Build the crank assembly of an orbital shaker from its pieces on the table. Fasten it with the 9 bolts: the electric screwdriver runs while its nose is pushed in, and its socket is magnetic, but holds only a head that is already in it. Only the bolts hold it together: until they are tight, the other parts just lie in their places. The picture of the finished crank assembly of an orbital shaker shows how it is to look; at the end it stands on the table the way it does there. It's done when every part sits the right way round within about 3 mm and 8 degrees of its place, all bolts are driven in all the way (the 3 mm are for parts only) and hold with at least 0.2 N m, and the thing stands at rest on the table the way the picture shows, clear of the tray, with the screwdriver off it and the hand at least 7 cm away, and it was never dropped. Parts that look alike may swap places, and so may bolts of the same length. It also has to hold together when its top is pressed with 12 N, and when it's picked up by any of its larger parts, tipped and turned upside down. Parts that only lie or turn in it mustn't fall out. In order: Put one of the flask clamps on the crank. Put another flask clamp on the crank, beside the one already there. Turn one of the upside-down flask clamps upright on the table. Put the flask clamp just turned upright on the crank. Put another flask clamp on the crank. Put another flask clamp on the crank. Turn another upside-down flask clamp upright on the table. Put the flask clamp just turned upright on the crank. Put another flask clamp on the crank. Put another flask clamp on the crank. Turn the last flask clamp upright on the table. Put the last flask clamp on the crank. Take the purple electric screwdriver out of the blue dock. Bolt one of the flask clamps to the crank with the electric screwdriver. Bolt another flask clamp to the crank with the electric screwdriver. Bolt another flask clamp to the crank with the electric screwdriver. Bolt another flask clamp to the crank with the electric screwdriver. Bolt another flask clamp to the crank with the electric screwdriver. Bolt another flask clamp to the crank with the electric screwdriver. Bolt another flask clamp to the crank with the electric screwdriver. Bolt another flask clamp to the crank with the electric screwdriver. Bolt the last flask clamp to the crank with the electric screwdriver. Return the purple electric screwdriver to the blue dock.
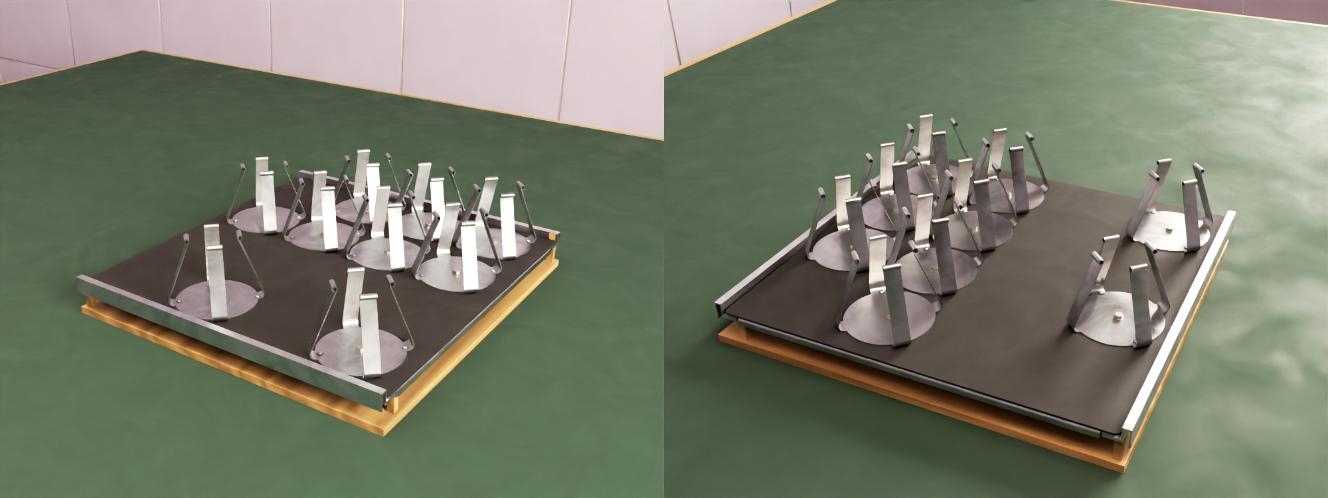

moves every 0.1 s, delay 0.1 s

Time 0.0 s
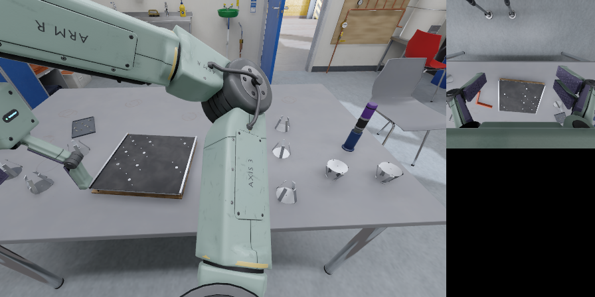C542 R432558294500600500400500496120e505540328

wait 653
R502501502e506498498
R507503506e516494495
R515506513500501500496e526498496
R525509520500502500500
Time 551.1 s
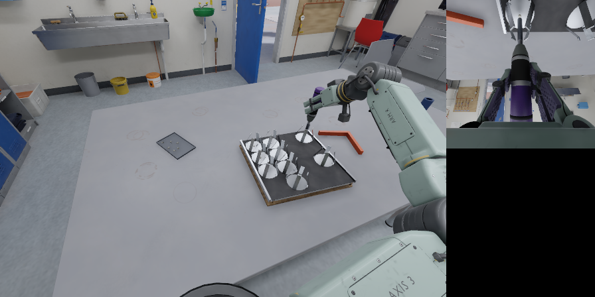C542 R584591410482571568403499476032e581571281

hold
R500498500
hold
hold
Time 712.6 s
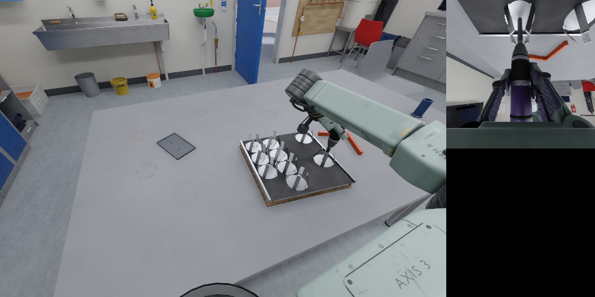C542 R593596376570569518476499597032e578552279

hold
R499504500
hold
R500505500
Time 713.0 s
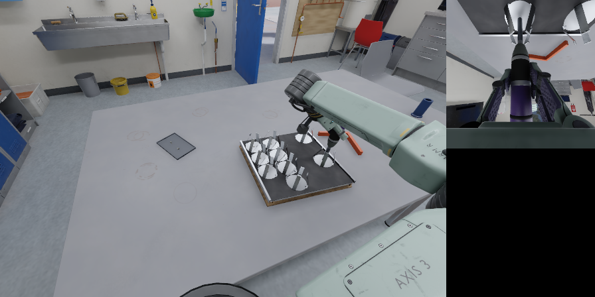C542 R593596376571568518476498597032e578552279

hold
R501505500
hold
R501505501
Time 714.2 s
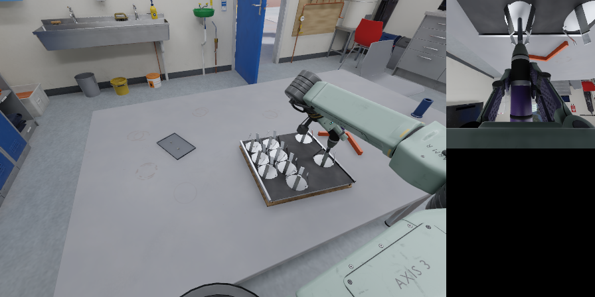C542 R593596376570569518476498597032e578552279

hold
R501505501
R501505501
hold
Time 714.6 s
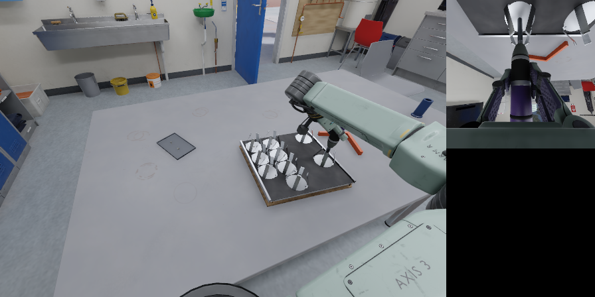C542 R593596376570569519476498597032e578552279

hold
hold
hold
R501505501
hold
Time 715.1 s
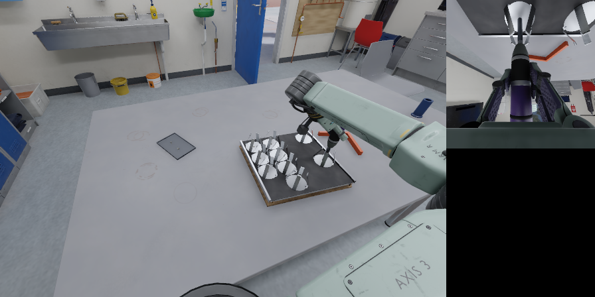C542 R593596376570569518476498597032e578552279

hold
hold
hold
hold
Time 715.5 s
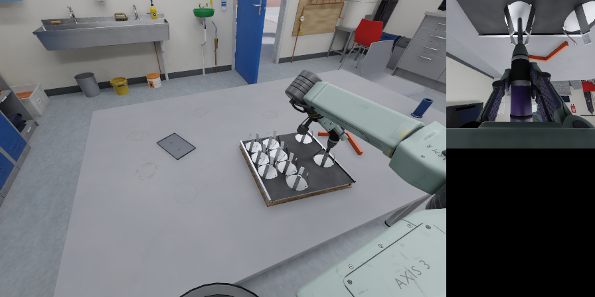C542 R593597376570569518476499597032e578552279

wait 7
R501501500
R501497500
R500490500
R499484500e498496500
R499481500
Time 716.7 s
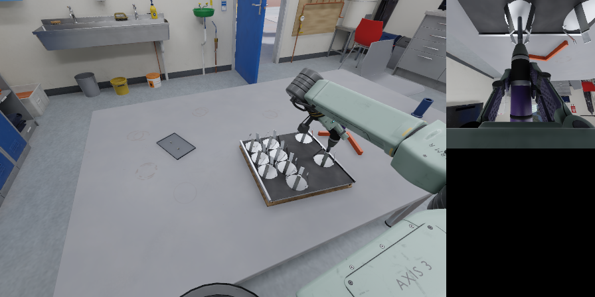C542 R593595376570569518476498597032e578551279

R499487499
hold
R500498500
hold
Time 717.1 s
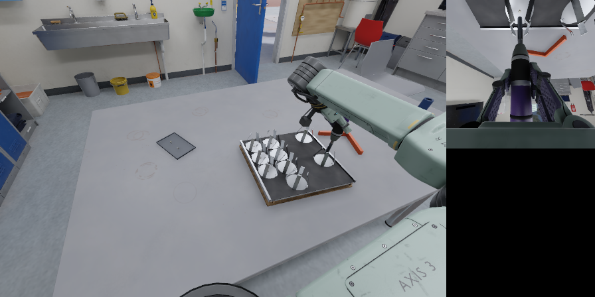C542 R593589376570569518476498597032e577549279

hold
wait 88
R500497500
R500491500
R499483500
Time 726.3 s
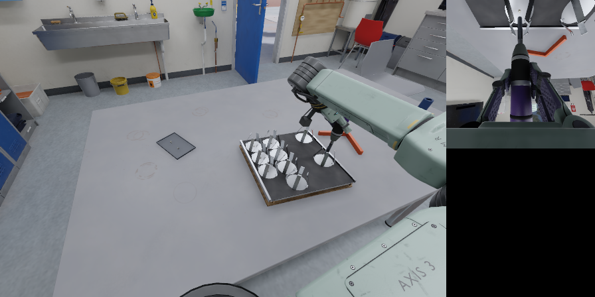C542 R593589376570569518476498597032e577549279

R497470500500499500500
R491463501500498500500
R474472505500496500500
R456485509500494499500
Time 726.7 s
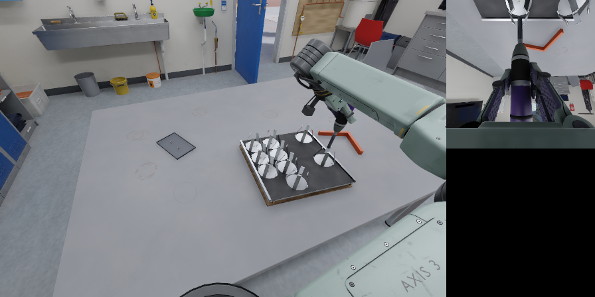C542 R592578376570569519475498597032e575544278

R448496510500492499500e491496515
R447499509500492500500
R447500508500491501500
R446499509500491500500
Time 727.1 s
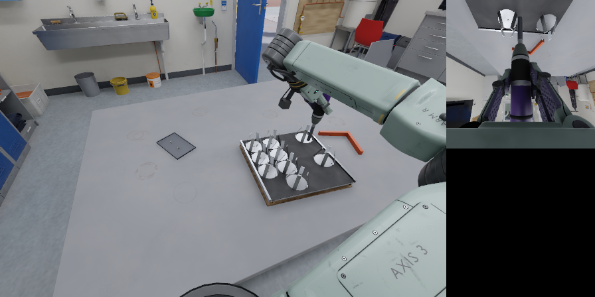C542 R571575380568569527465498594032e571541284

R446500509500492500500
R445501508500492500500e485499523
R446500508500491500500
R448499508500491501500
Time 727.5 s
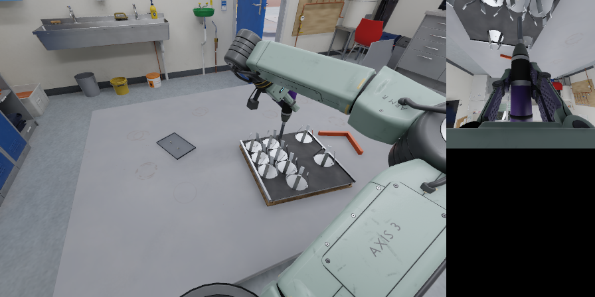C542 R548575384564569535453498588032e565539292

R448499507500492501500
R446501508500492500500
R445506509500491500500e476503526
R446511509500491500500
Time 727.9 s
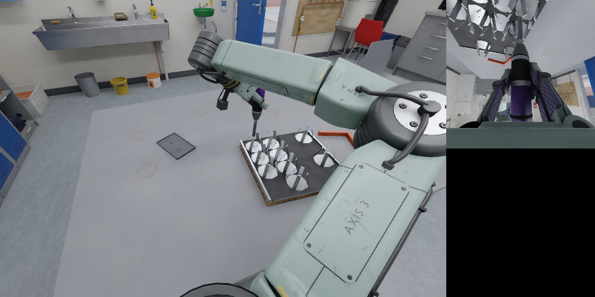C542 R525575388559569543443498582032e557538302

R448515508500491500500
R450515508500491500500
R450515508500491501500
R449515508500491501500
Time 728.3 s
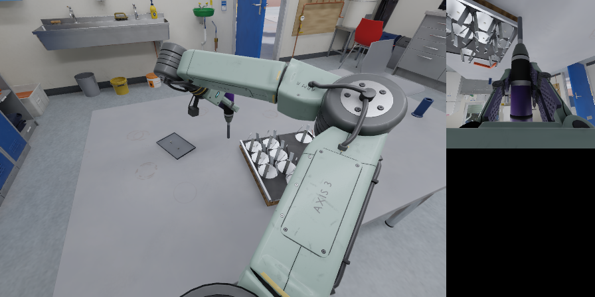C542 R503581392553569550432499574032e546540312

R447515508500491500500e471510522
R448514508500491500500
R447515508500491500500
R448515508500491500500
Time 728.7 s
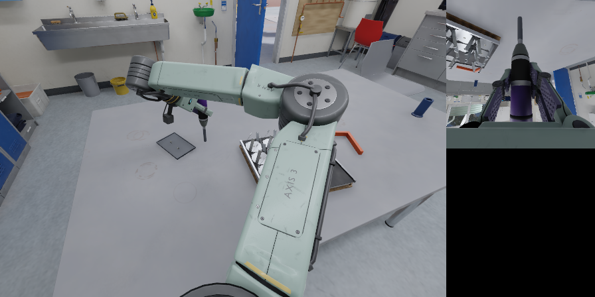C542 R481588395546569556424499565032e534544322

R452514507500492501500
R457511505501493501500
R468507504501494500500e480509509
R482504503500496500500
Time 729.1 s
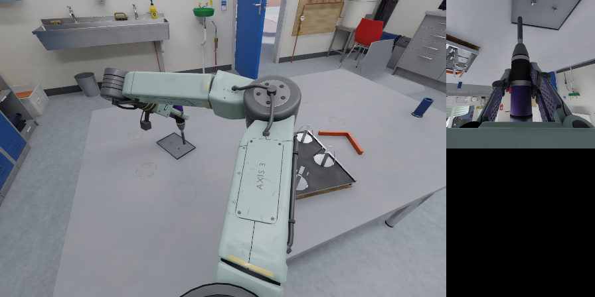C542 R460594399539569561417499555032e520547328

R492501502
hold
R500499500
hold
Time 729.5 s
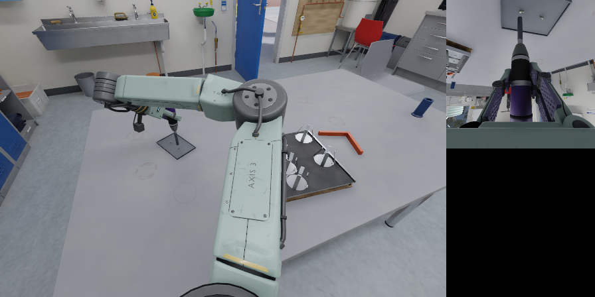C542 R455595400537569562415499552032e517549330

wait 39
R500500500
R500504500500501500500
R499507500
R499508500501501500500
R499507500501501500500
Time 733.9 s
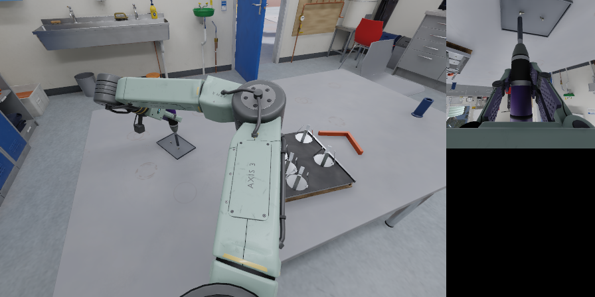C542 R455597400538569562415499553032e516550330

R499505500500501500500
R500503500
R500503500
R500503500
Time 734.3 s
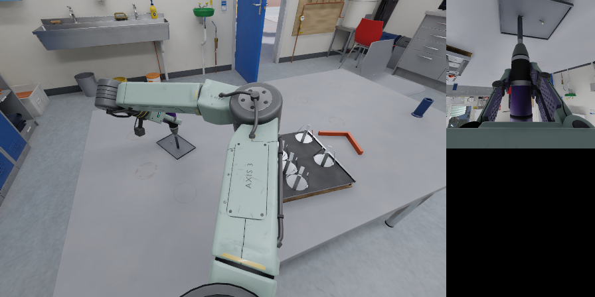C542 R455600400539569561416498554032e516551331

R500502500
R500502499500499500500
R499502499500497500500
R497502500499494500500
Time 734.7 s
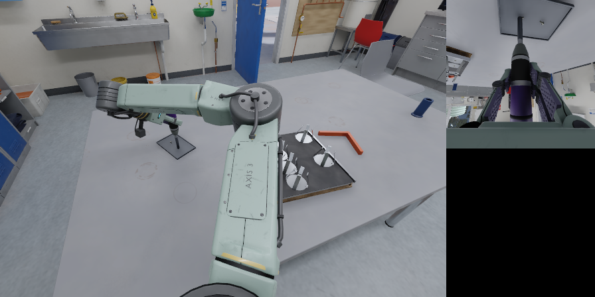C542 R455601400538568562416498554032e516552331

R496502500499492500500
R496502499499490500500
R498501498500492501500
R499499500499495501500
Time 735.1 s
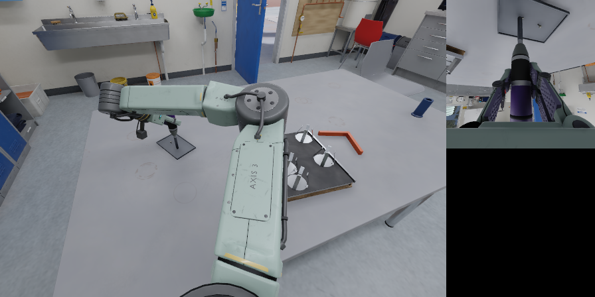C542 R453601400532568566410499544032e519551330

R499494501
R501491502498502501500
R504492503497507503500
R507496505495512505500
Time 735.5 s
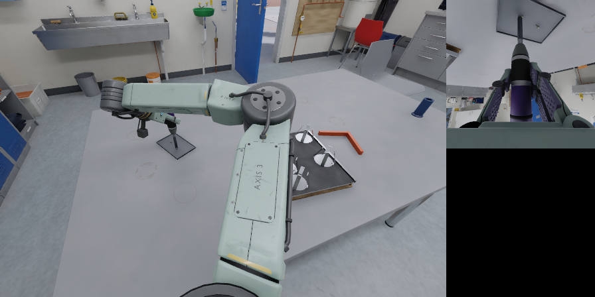C542 R453599400529570566409498542032e520550329

R508499506494515505500
R509499507493516506500
R509500506493516506500
R510501505493516506500
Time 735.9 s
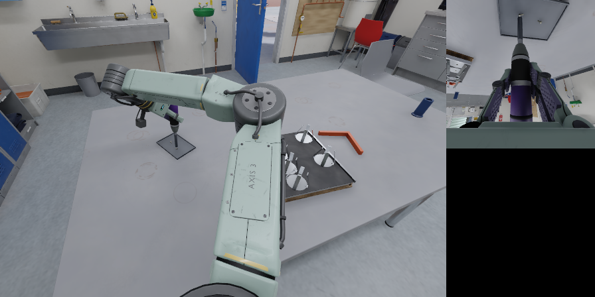C542 R456598403535578552420496560032e516552331

R510502504493516506500
R511502503493517506500
R511502502493517506500
R511503501493517506500
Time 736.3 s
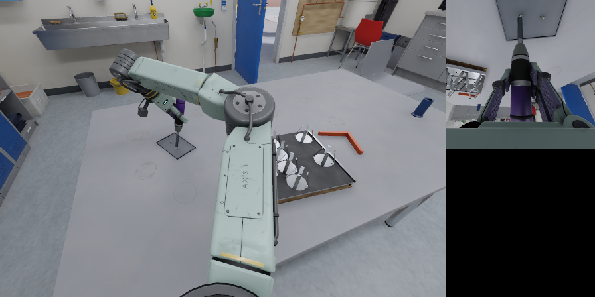C542 R461599405538586534437497577032e512554332

R511504500494516507500e498500500
R513503498496516508500
R515503497497516509500
R515505495497516510500
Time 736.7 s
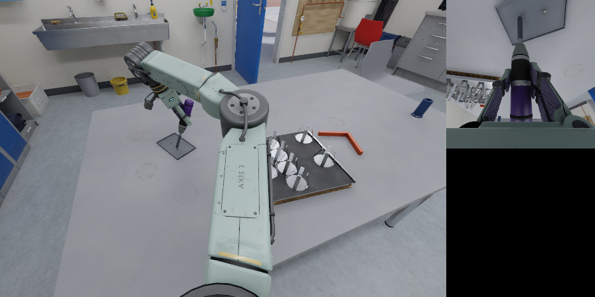C542 R466602404535592517458499591032e511556333

R513505494497516509500
R512505493497516509500e514498496
R511505493496516509500
R511505491497516509500e518500496
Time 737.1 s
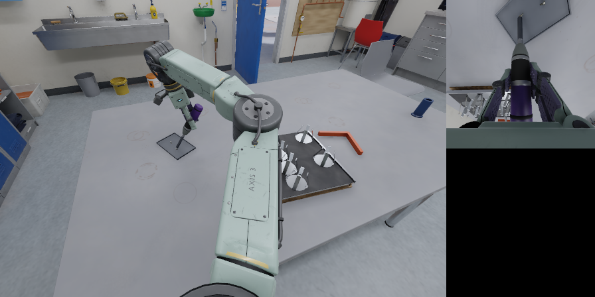C542 R472604402524597506481499598032e517557332

R511506490497517510500
R510506489497517510500
R509507489498516510500
R508507486500516510500
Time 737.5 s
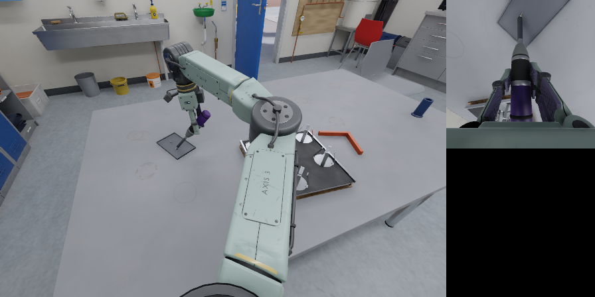C542 R476607398510599497506502600032e526559330

R506507484501516510500
R505507483502516510500
R503507483502516509500
R503508483502516510500
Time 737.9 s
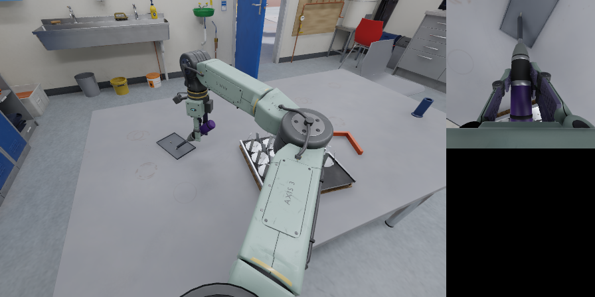C542 R479610392495600499529503596032e540563325

R501508483502516510500
R500508483502516510500
R498508484502516510500
R497509485502515509500
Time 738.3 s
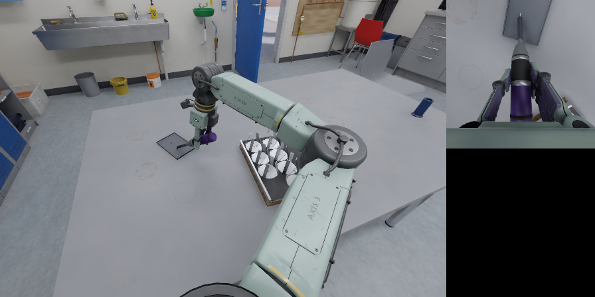C542 R479614384482598505551505586032e553568317

R498511488501512508500
R498512491501508506500
R500510496501504503500
R500507498
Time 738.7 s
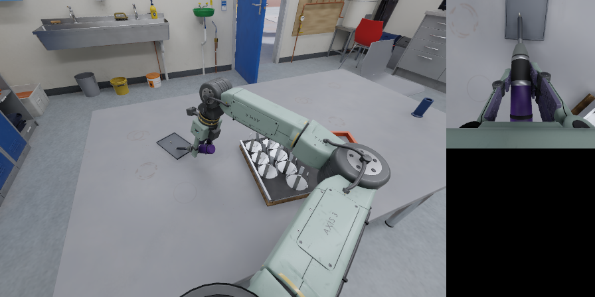C542 R478619379472595512565509576032e561573311

hold
R501500500499500499500
R501500500
hold
